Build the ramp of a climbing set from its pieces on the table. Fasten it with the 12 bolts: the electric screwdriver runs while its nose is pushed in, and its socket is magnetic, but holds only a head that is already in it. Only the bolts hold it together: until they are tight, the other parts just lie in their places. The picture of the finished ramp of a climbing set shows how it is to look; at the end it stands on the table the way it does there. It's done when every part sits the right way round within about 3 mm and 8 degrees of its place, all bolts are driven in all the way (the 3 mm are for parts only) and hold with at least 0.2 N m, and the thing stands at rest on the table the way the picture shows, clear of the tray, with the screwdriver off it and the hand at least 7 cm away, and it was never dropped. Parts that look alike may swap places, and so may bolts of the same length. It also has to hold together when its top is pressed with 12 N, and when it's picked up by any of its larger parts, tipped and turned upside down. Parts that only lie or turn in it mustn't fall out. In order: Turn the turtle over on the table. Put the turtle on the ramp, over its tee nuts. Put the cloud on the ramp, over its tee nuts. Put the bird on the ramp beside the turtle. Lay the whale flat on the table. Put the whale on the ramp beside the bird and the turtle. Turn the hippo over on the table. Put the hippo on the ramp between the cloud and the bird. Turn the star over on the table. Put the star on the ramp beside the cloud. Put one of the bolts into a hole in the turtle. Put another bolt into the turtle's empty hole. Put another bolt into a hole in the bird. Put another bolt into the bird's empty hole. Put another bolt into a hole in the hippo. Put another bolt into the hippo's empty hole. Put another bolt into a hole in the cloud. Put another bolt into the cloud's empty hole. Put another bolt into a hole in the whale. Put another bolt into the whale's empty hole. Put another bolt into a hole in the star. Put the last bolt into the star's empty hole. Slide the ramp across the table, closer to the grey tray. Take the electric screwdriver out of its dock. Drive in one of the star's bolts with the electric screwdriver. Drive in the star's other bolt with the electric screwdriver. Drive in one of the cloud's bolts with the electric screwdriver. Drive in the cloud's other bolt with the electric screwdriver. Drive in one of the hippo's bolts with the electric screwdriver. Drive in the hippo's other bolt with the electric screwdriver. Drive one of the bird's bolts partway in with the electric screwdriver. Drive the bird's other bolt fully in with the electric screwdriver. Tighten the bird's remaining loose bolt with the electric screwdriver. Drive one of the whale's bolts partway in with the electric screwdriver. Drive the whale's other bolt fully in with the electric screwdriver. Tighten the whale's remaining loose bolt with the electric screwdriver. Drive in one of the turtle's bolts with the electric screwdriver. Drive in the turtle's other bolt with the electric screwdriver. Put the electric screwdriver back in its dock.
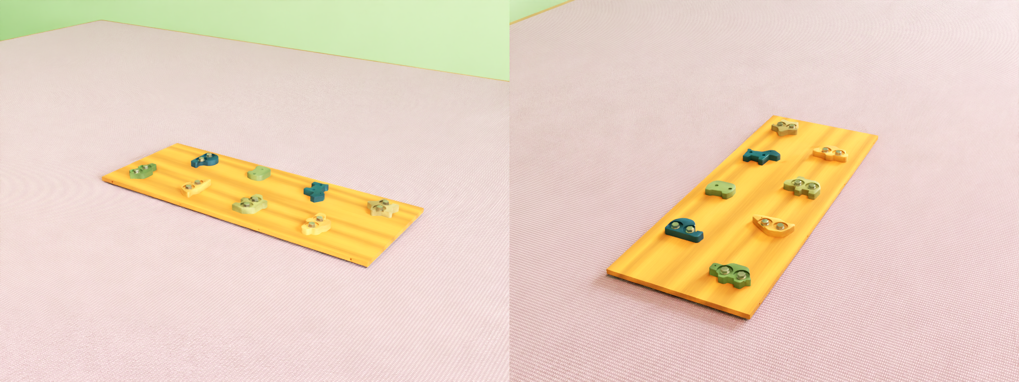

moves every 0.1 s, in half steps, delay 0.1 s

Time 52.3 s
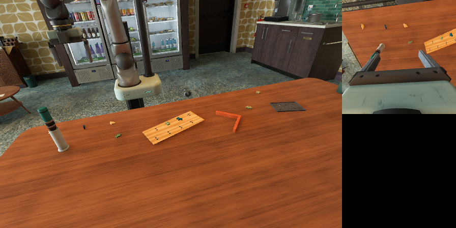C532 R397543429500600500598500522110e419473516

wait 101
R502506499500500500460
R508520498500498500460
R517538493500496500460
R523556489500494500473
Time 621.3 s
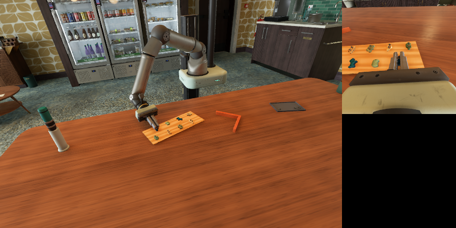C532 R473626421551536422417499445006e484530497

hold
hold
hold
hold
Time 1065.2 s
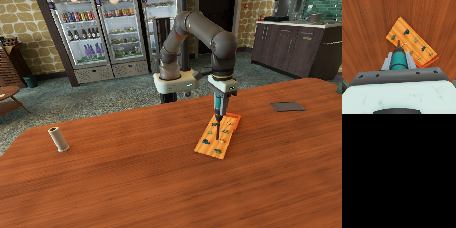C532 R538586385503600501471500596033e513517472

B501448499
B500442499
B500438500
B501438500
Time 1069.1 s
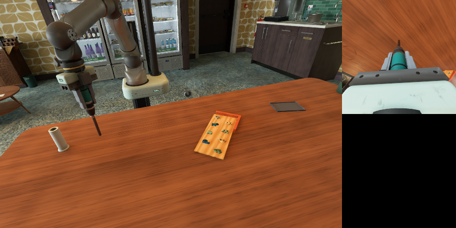C532 R417570387503600498549500587033e433494475

R405472523501536502500e479494508
R404474521501536502500
R405478520502536499500
R403476524500538500500
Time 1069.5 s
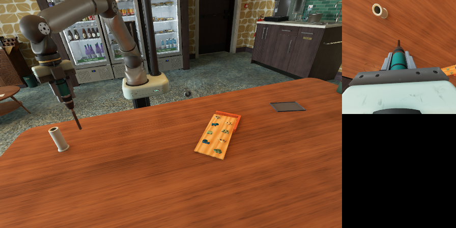C532 R399565391502600498569500572033e427492477

R405474523500538500500
R406472522500536500500
R408476521500536500500
R417490520500532500500
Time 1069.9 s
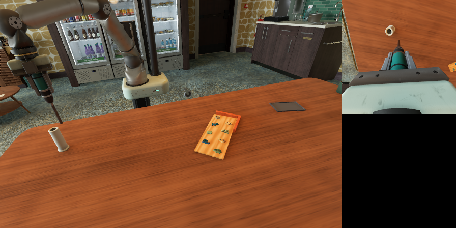C532 R375559396502600498589499546033e420493476

R431508517500526500500
R459526510501516502500
R486530504498506501500
R500520500
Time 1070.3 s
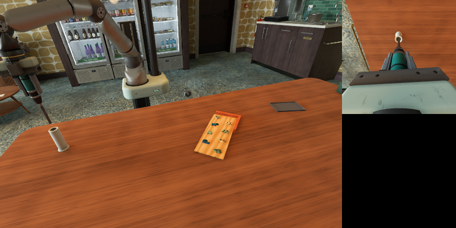C532 R363561399502600498595499531033e414496475

R500506500500500500500
hold
hold
hold
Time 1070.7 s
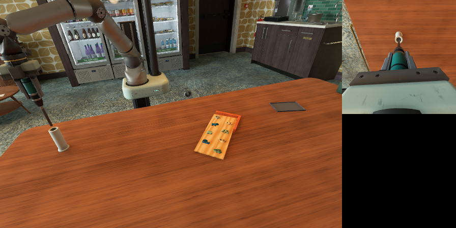C532 R363564399501600497595500531033e414496475

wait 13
R500502500
R500518500
R500536500
R500554500
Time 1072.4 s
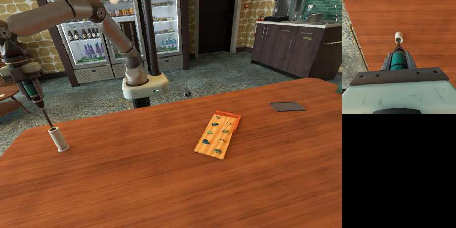C532 R363567399501600497595500531033e414496475

R500564500
R500568500e504516484
R501568502
R501564502
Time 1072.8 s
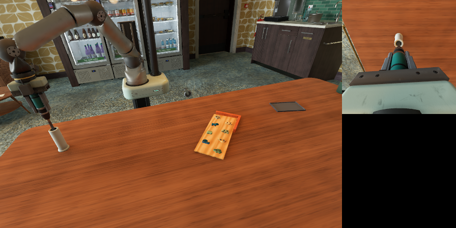C532 R363582399501600497595499531033e414499472

R498554501
R498540501
R500524500
R500516500
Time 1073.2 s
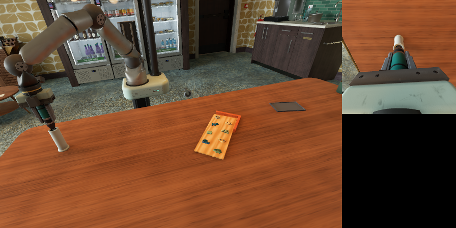C532 R363592399502600497595499531033e413502469

R501514502
R501510502
R499506503
hold
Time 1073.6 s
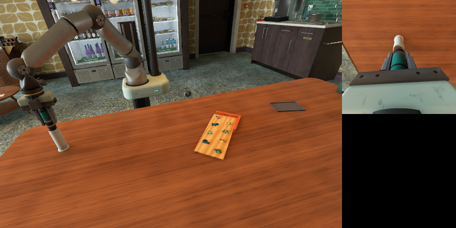C532 R363596399501600496595500531033e413503468

hold
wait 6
R499502503503500501529
hold
hold
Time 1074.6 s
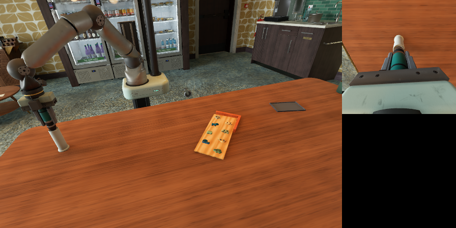C532 R363596399501600496595500531038e413503468

hold
hold
hold
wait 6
R500496500
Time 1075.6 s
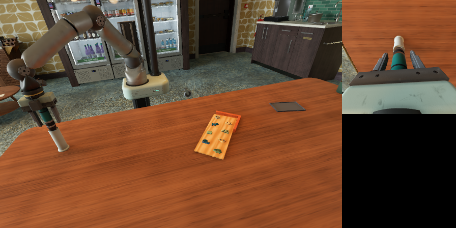C532 R363596399501600497595500531062e413503468

R500480500
R500458500
R500430500
R500410500
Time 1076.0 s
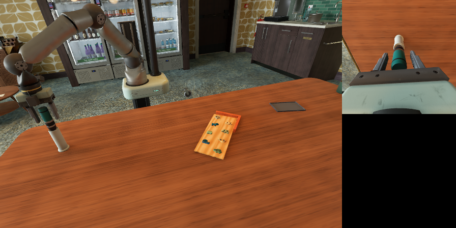C532 R363590399501600497595500531062e413502469

R501400502
R501404502
R500424500
R499448498
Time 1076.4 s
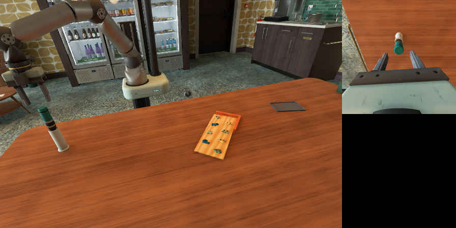C532 R363568400501600497595500531062e414497474

R500474500
R500492500
hold
hold
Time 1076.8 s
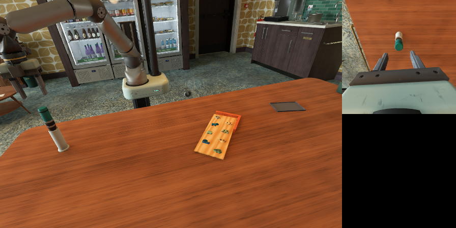C532 R363563399501600497595500531062e414496475

hold
hold
hold
hold
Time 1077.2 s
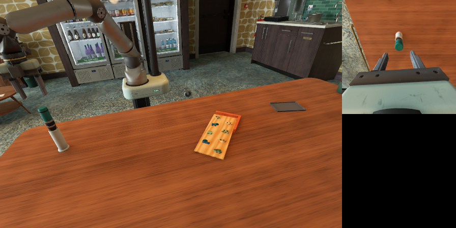C532 R363563399501600497595500531062e414496475

hold
hold
hold
hold
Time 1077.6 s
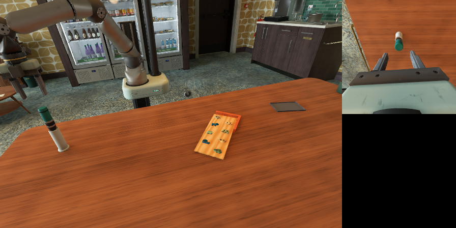C532 R363564399501600497595500531062e414496475

done
